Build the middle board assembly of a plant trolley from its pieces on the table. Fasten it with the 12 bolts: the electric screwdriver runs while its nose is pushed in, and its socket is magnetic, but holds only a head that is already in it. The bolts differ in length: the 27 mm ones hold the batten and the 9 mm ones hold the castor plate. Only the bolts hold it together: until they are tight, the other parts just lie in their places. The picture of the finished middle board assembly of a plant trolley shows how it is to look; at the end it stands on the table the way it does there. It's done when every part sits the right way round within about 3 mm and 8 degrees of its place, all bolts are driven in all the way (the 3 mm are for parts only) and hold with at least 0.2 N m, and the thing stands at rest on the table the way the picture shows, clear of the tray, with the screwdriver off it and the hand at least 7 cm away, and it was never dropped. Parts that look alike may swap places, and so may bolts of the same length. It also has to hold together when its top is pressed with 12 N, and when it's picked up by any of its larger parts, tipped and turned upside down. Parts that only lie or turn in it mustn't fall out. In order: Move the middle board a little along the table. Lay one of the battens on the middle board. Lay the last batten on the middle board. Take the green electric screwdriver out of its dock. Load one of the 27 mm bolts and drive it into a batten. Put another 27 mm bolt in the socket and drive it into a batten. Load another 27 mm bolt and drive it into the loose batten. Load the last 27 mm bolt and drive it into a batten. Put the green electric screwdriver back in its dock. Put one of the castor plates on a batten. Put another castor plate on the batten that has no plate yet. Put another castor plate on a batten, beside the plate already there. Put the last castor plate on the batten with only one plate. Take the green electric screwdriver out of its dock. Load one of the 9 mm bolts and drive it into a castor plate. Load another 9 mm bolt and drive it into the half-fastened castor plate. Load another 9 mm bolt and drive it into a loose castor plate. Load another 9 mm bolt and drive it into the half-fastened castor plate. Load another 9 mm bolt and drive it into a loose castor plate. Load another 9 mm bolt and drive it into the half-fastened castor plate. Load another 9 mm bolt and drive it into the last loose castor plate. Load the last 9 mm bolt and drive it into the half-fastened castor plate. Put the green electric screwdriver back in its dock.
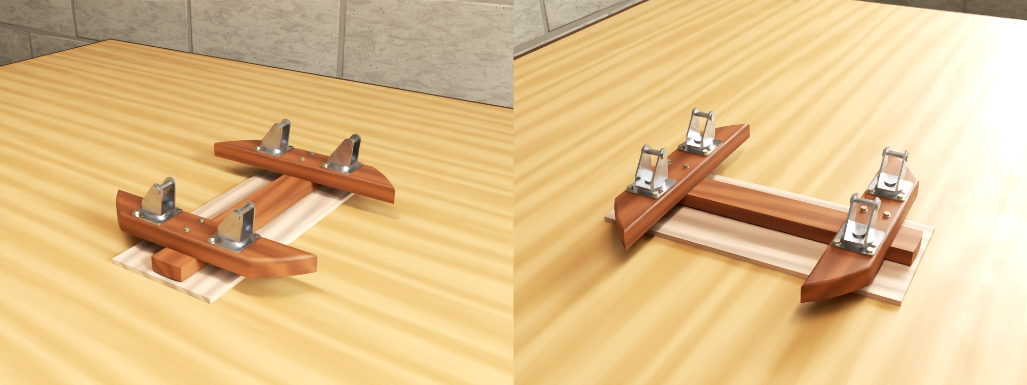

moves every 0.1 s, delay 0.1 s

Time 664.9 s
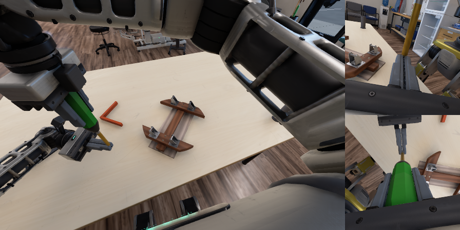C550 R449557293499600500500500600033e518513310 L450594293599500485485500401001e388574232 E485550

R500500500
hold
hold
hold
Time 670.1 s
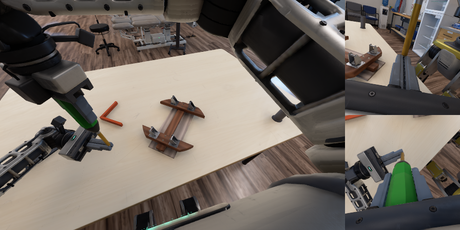C550 R449557293500600500594500467033e520506309 L450594293599500485485500401001e388574232 E485550

hold
hold
hold
hold
R500500500
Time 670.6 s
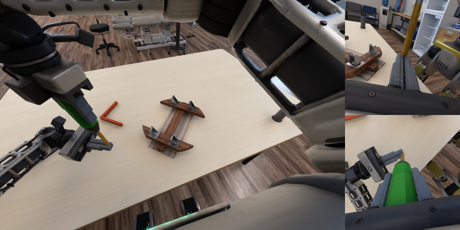C550 R449557293500600500594500467033e519506309 L450594293599500485485500401001e388574232 E485550

hold
hold
hold
hold
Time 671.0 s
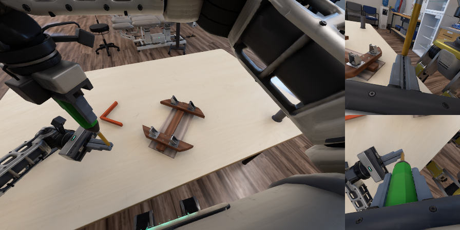C550 R449557293500600500594500467033e519506309 L450594293599500485485500401001e388574232 E485550

hold
hold
hold
hold
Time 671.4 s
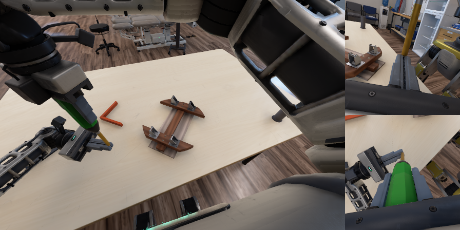C550 R449557293500600500594500467033e519506309 L450594293599500485485500401001e388574232 E485550

hold
hold
hold
hold
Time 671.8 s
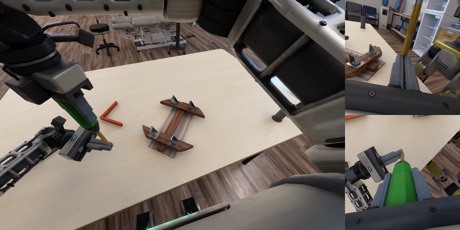C550 R449557293500600500594500467033e519506309 L450594293599500485485500401001e388574232 E485550

hold
hold
hold
R500498500
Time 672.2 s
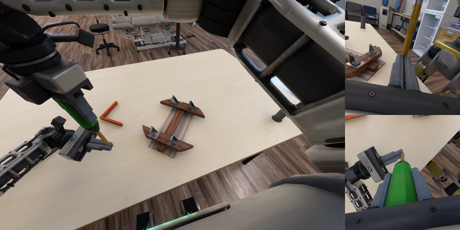C550 R449557293500600500594500467033e519506309 L450594293599500485485500401001e388574232 E485550

R500496500
R500494499
R500493499500498500500
R500493499500493500500
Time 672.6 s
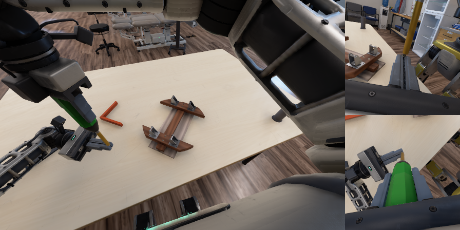C550 R449555293500600500594500467033e519506308 L450594293599500485485500401001e388574232 E485550

R500494498500486500500
R499495497500478500500
R499496497500476500500
R499497497500480500500
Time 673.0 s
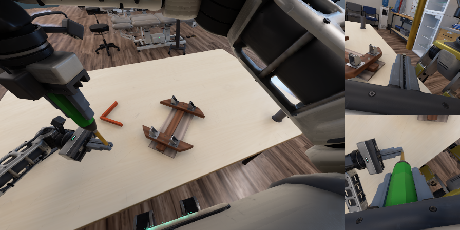C550 R449553292500600500600500491033e519506308 L450594293599500485485500401002e388574232 E485550

R500498498500487500500
R500499499500494500500
hold
hold
